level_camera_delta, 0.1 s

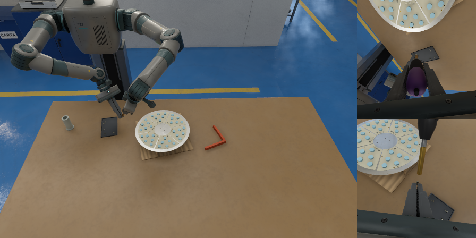R -334 1006 941, 44 75 -49, -75 1 -66, 2. L -261 862 859, -38 83 41, -26 33 -91, 35. Base. Camera 1109, 0 74 67, 100 0 0

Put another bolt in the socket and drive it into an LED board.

R503498498499499500501 L494507504500500500465 B500500500
